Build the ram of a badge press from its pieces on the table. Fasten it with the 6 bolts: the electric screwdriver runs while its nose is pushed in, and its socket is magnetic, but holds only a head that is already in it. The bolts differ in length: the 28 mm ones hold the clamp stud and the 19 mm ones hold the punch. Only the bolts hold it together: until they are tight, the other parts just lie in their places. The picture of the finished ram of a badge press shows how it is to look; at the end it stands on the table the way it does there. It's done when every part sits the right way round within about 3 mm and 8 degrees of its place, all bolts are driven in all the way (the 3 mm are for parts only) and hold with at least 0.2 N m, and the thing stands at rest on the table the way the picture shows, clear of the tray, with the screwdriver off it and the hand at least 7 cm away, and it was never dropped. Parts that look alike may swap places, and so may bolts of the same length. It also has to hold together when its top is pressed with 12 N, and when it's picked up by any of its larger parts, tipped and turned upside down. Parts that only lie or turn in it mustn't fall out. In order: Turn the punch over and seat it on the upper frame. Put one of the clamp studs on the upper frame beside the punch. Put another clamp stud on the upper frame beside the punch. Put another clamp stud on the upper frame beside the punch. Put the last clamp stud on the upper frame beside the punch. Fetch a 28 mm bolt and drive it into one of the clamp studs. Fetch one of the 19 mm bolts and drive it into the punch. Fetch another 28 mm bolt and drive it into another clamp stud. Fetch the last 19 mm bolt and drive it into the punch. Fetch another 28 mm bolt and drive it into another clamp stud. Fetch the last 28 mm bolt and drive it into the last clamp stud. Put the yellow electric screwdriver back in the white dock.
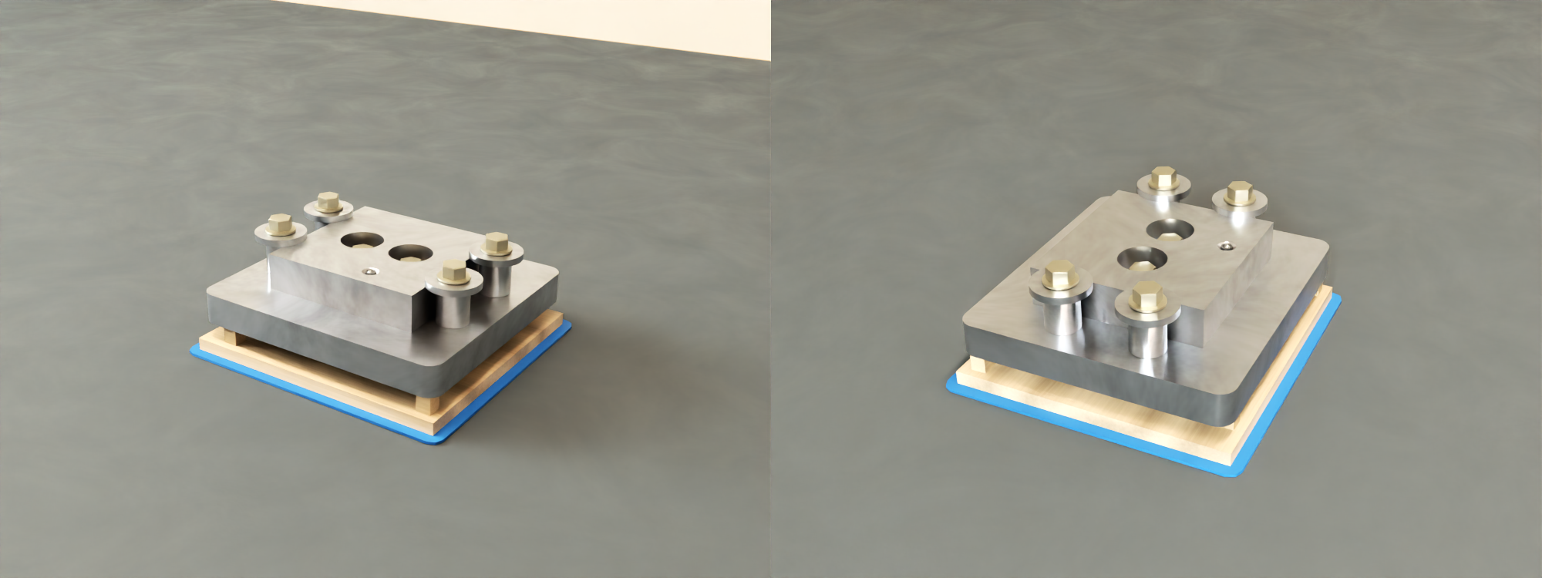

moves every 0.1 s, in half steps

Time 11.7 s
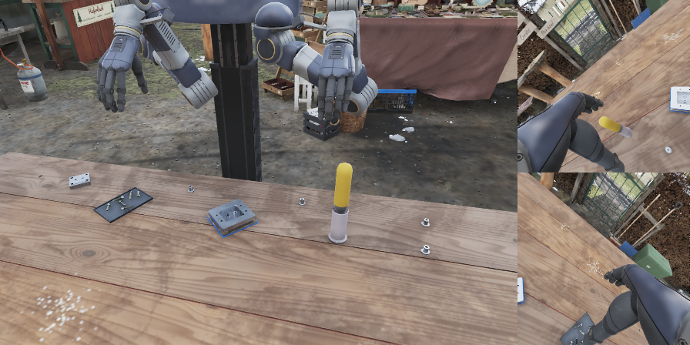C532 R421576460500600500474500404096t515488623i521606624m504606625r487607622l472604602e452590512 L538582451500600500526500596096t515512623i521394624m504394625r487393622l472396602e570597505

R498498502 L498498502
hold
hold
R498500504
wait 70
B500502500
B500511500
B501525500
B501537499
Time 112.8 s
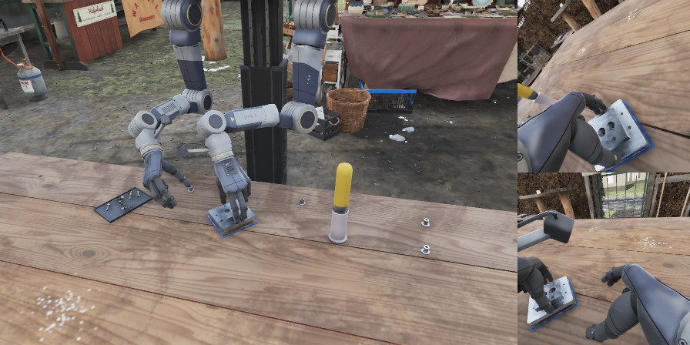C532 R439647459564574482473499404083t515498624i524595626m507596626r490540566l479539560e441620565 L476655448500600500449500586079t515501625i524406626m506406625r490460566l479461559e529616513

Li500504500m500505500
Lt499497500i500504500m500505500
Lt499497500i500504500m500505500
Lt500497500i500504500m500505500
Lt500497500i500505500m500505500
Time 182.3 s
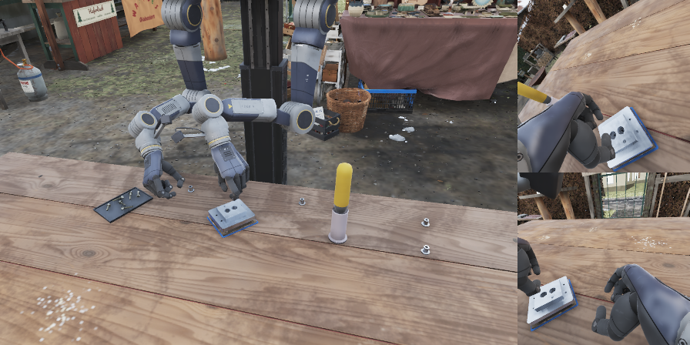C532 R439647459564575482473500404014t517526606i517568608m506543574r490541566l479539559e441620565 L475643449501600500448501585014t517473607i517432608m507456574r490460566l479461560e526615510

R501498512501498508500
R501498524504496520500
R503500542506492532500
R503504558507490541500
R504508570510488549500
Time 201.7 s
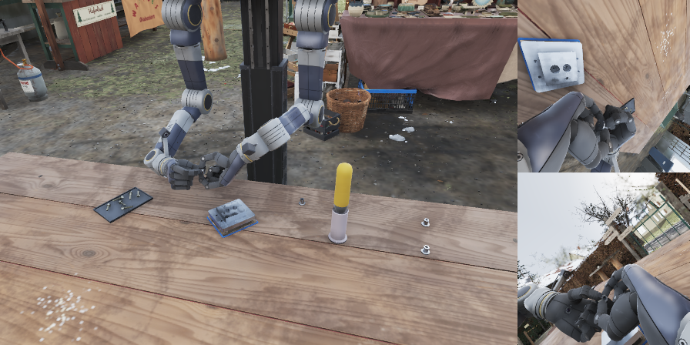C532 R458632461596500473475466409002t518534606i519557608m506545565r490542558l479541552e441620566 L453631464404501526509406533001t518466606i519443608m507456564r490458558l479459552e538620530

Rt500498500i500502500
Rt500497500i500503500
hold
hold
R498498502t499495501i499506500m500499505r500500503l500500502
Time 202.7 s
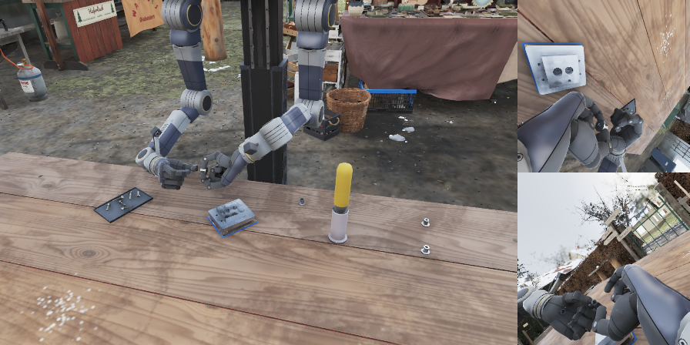C532 R451632463596501473475466409014t517526607i517568608m506543573r490542562l479539558e441620565 L455631463404502527508406534001t518466606i519443608m507456564r490458558l479459552e538620530

R455494515508504519500r500500502l500500501 L527498487484512482500
R462488517513504529500r500499502 L534498484475516473500
R466486516516506534500 L536500482468520467500
R468488516519508538500 L536502482466524464500
R469490514519508542500 L536504482465524462500
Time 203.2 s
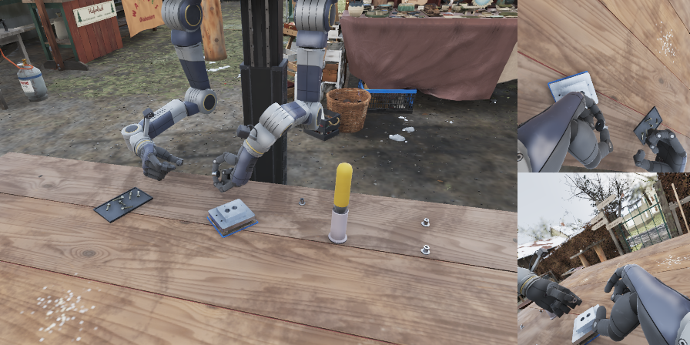C532 R440631466590530470479472407015t517526606i517568608m506543574r490540566l478539559e444620567 L464633459414533538492417556001t518466606i519443608m507456564r490458558l479459552e536619524

R471492513519508542500 L536504480463524460500
R471492513519506540500 L534506482463524460500
R469494514519506540500 L530508484463524462500
R471496513519508540500 L531512486465526462500
R475496511519508540500 L533514486463526460500
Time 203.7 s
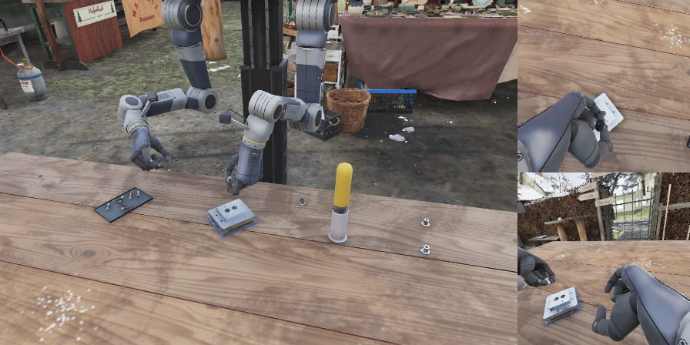C532 R430631470566570474480482404015t517526606i517568608m506543574r490540566l478539559e445620568 L475637453446577535483450585001t518466606i519443608m507456564r490458558l479459552e534619519

R475496511519506540500 L532516484463524460500
R471498511519506540500 L531520486463524462500
R471502513519508540500 L531524486463524462500
R471504513519508540500 L533526488463524462500
R471508513519508540500 L529532491468522465500
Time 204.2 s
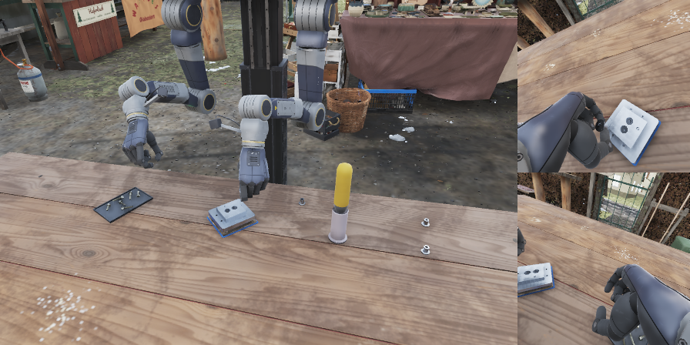C532 R421632473534593485478492403015t517526606i517568608m506543574r490540566l478539559e443620567 L486645448485598512493486599001t518466606i519443608m507456564r490458558l479459552e537620524

R471510511519508542500 L526538495472518471500
R475510511519506540500 L520538496479512478500
R479510508518506536500 L512534497486508487500
R485510506513506527500 L506526497493504495500
R489504505508504517500 L502516500
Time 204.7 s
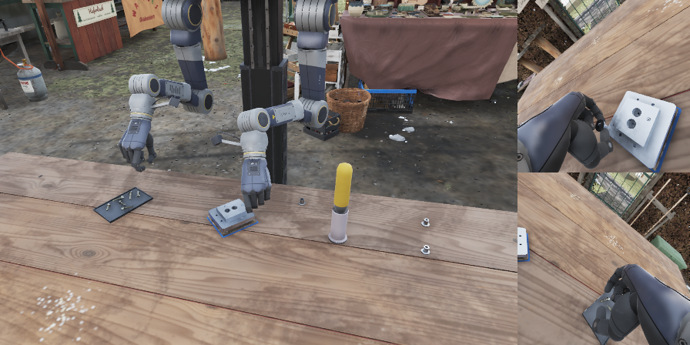C532 R414635476503600498474499403015t517526606i517568608m506543574r490540566l478539559e441620566 L490654446500600500501500600001t518466606i519443608m507456564r490458558l479459552e540620531

R495500505503502512500 L500506502
R498498502
L502500502
hold
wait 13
L500500502
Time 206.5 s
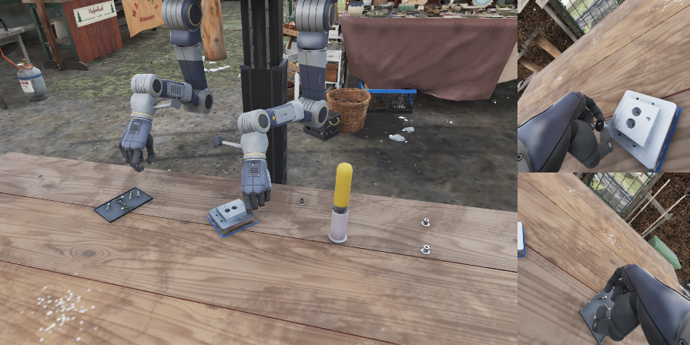C532 R413635476500600499473499404015t517526606i517568608m506543574r490540566l478539559e441620567 L490654446500600500501500600001t518466606i519443608m507456564r490458558l479459552e541620531

L500502502
L502508502
L502514502
L502516500
L500516500
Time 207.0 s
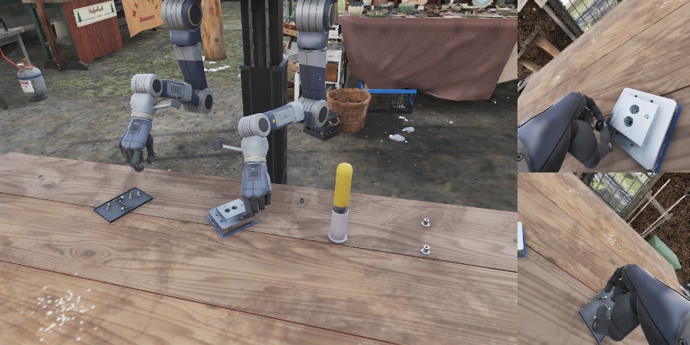C532 R413635476500600499473499404015t517526606i517568608m506543574r490540566l478539559e441620567 L490658446500600500501500600001t518466606i519443608m507456564r490458558l479459552e541620532

L500514502
L500508502
L500504502t500498499i500503499
Lt500499500i500501500
Lt500501500i500499500
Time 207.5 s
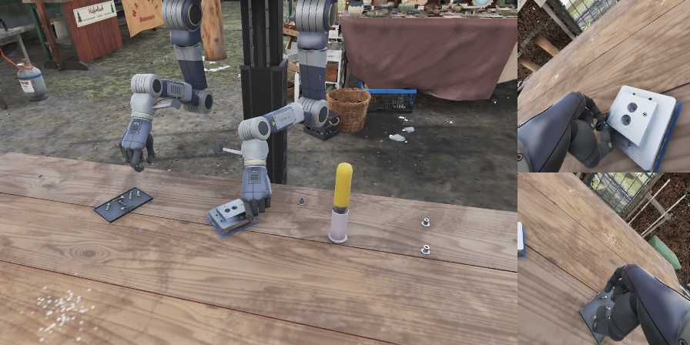C532 R413635476500600499473499404015t517526606i517568608m506543574r490540566l478539559e441620567 L490660446500600500501500600001t518466606i518443608m507456564r490458558l479459552e541620532

Lt500503500i500498500
Li500498499
hold
Lt500505500i500494500m500500501r500500501l500500501
Lt500508501i499491500m500501505r500500502l500502503
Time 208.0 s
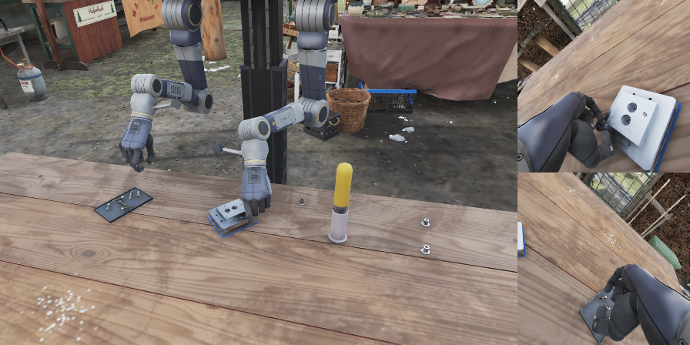C532 R413635476500600499473499404015t517526606i517568608m506543574r490540566l478539559e441620567 L490659446500600500501500600007t518469606i518439607m507456565r490458558l479459552e541620532

Lt500506501m500500506r500503504
Lt499502500i499496500m500500506r500503504l500501502
Lm500500505r500502503l500500502
Lr500500502
Lr500500502l500500502
hold
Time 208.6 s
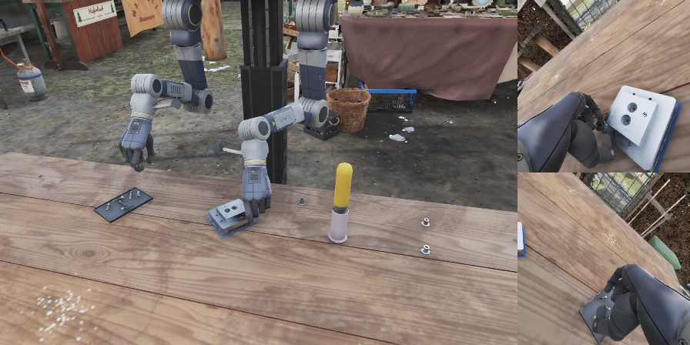C532 R413635476500600499473499404015t517526606i517568608m506543574r490540566l478539559e441620567 L490659446500600500501500600015t517475606i517432608m507457574r490461564l478461557e541620532

Lr500500502l500500502
Lr500499502l501500502
Lm500500501
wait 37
L502494502
L502490502
L500482502
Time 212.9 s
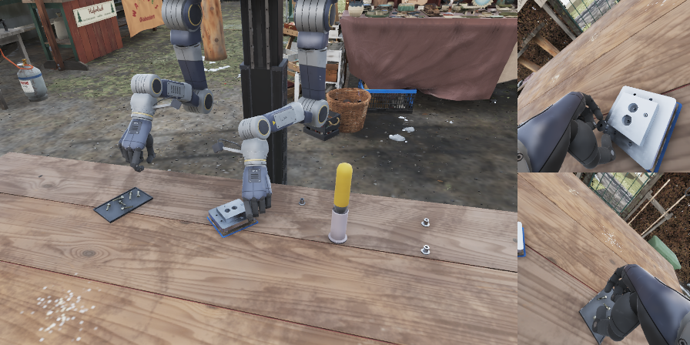C532 R413635476500600499473499404015t517526606i517568608m506543574r490540566l478539559e441620567 L490659446500600500501500600015t517475606i517432608m507457574r490460566l479460559e541620532

L500474504
L505466507
L515460510
L534464516500498498500
L553470522500496498500
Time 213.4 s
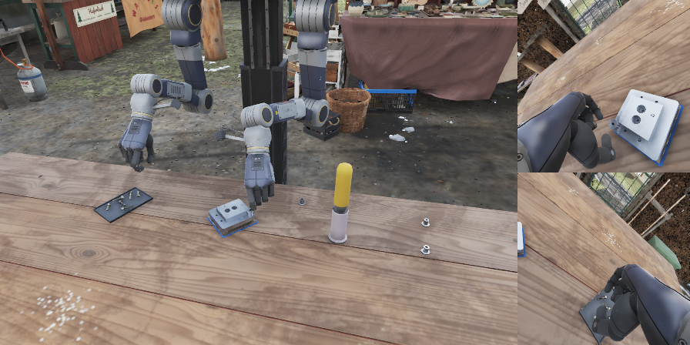C532 R413635476500600499473499404015t517526606i517568608m506543574r490540566l478539559e441620567 L493650448500600500500500600015t517475606i517432608m507457574r490460566l479460559e542620534

L572482534500496500500
L583492543500494500500
L590502546500494500500
L590510544500496500500
L583518541500496500500
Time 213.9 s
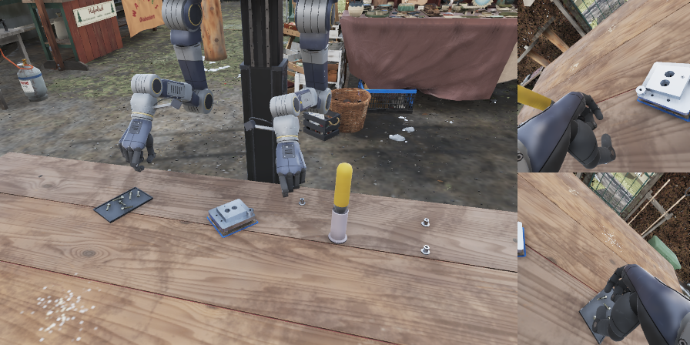C532 R413635476500600499473499404015t517526606i517568608m506543574r490540566l478539559e441620567 L515649459500600499496501600015t517475606i517432608m507457574r490460566l479460559e548617554

L575522538500494500500
L562526531t501499500i500501500e499474561
L549530524500496498500
L530526515t500499500
L513518509
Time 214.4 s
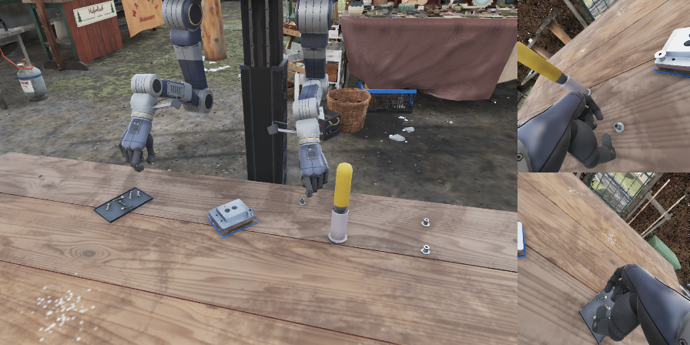C532 R413635476500600499473499404015t517526606i517568608m506543574r490540566l478539559e441620567 L530655466501600500492500600014t517474606i517432608m507457574r490460566l479460559e549611568

L506508503
L502502502
hold
hold
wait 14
L498502500
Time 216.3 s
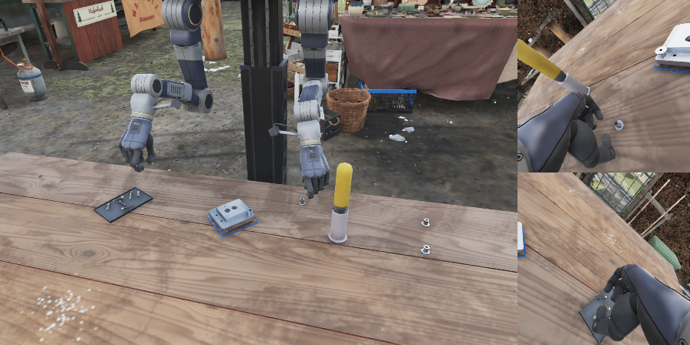C532 R413635476500600499473499404015t517526606i517568608m506543574r490540566l478539559e441620567 L531657466501600500492501600014t517474606i517433608m507457574r490460566l479460559e549611568

L494508499
L488514497
L483522496
L486524498
L492524499
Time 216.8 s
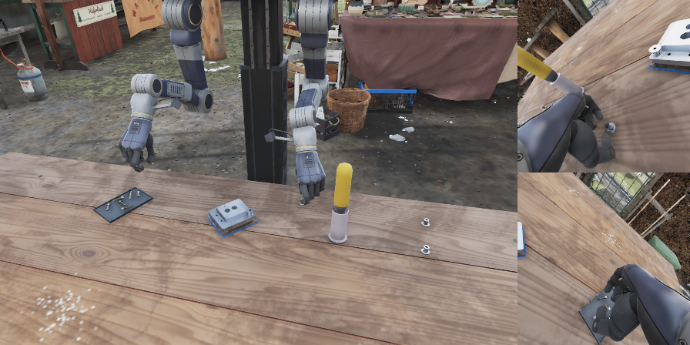C532 R413635476500600499473499404015t517526606i517568608m506543574r490540566l478539559e441620567 L528661465501600500492500600014t517474606i517433608m507457574r490460566l479460559e548612567

L498520500
L500514500
L500508502
hold
hold
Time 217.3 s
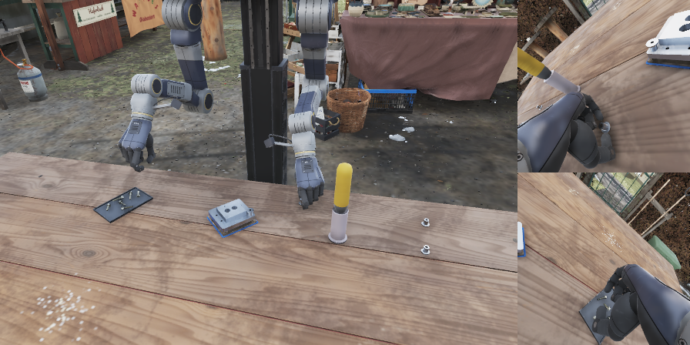C532 R413635476500600499473499404015t517526606i517568608m506543574r490540566l478539559e441620567 L528665465501600500492500600014t517474606i517433608m507457574r490460566l479460559e548612566

Lt500496500i500504500
Li501505500
hold
Lt500497500i500503500
hold
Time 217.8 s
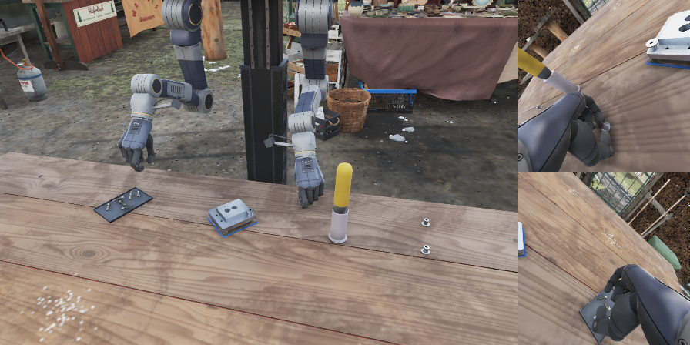C532 R413635476500600499473499404015t517526606i517568608m506543574r490540566l478539559e441620567 L528665465501600500492501600006t517469606i518438608m507457574r490460566l479460559e548612566

hold
Lt501501499i501503499m500500499r500500499
Lt501499499i501504499m500500497r500500497l500500497
hold
Lt500498499i500503499m500500497r500500497
Lt500497499i500503499m500500497r500500497l500500498
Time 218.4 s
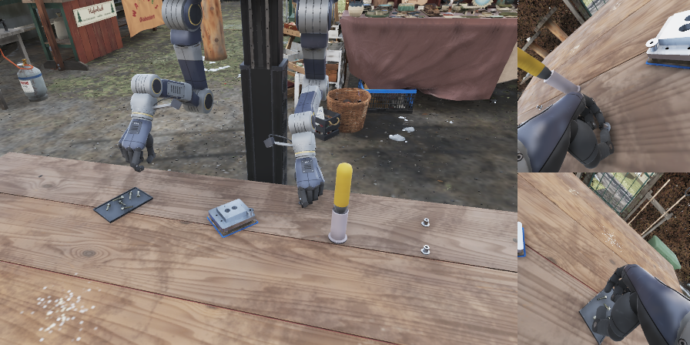C532 R413635476500600499473499404015t517526606i517568608m506543574r490540566l478539559e441620567 L528665465501600500492500600003t518467605i519442607m507457571r490460563l479460557e548612566

Lm500500497r500500497l500500498
Li500503500m500500497r500500497l500500498
Lt500498500m500500497r500499498l500499498
Lt500498500i501504499m500500497r500499498l500499498
Lt500497499
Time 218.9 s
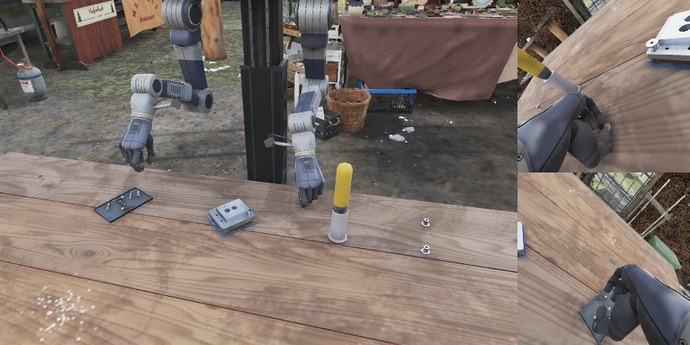C532 R413635476500600499473499404015t517526606i517568608m506543574r490540566l478539559e441620567 L528665465501600499492501600001t518466606i518443608m507457566r490460559l479460553e548612566

Li501504498m500499498r499499499l500499499
hold
Lr500499499
Lt500497499r500499499
hold
hold
hold
Lr500499500
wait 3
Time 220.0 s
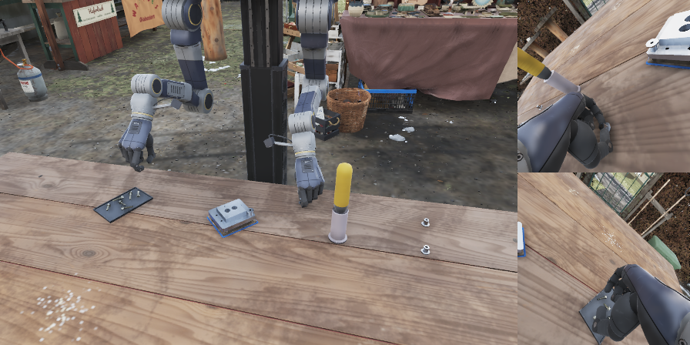C532 R413635476500600499473499404015t517526606i517568608m506543574r490540566l478539559e441620567 L528665465501600500492501600001t518466606i519443608m507456565r490457558l478459552e548612566

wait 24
Lt501497499
hold
hold
Li500505498
hold
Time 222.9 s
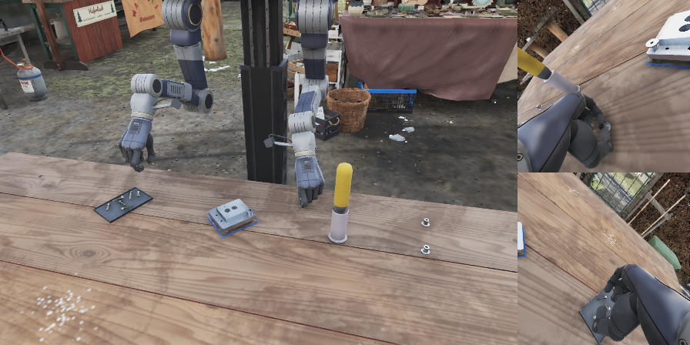C532 R413635476500600499473499404015t517526606i517568608m506543574r490540566l478539559e441620567 L528665465501600500492501600001t518466606i519443608m507456565r490457558l478459552e548612566

R504498502500498496500 L500494502t500497499
R508496501497498490500 L500486502
R512494499492496481500 L498472500500500502500
R516490496487496473500 L496462500502500504500
R519488494484494468500 L486454500507496509500
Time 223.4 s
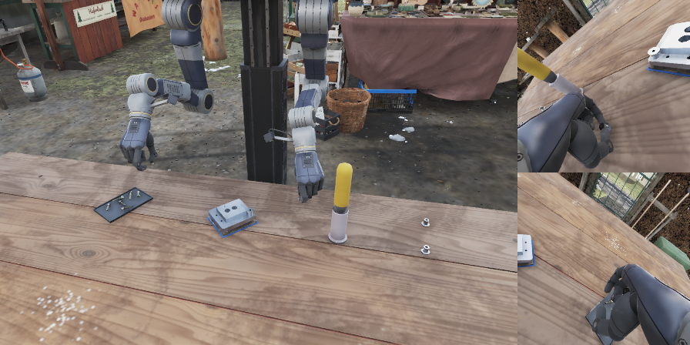C532 R416634475513599494476497403015t517526606i517568608m506543574r490540566l478539559e442620567 L527660465499600500492500600001t518466606i518443608m507456564r490457558l478459552e548612566

R523488491482492464500 L473450497514490515500
R525490491481492462500 L459448495521486524500
R525494491481494462500 L447448494526482531500
R527496493481494462500 L437454495530480535500
R527494493481492462500 L433462496532480537500
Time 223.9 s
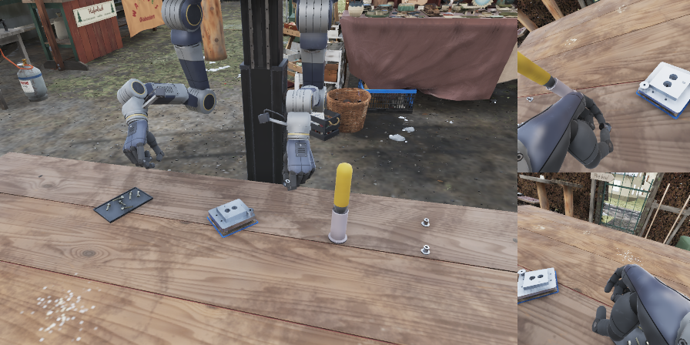C532 R424632472547586480480488403015t517526606i517568608m506543574r490540566l478539559e444620567 L514646464475595518481477595001t518466606i518443608m507456564r490457558l478459552e544618551

R527494493481492462500 L433468496533480538500
R525496493481492462500 L435470493533480538500
R525498493481492462500 L433474494533480538500
R527500493481494462500 L429476496533480538500
R529502491483494462500 L427480498533478538500
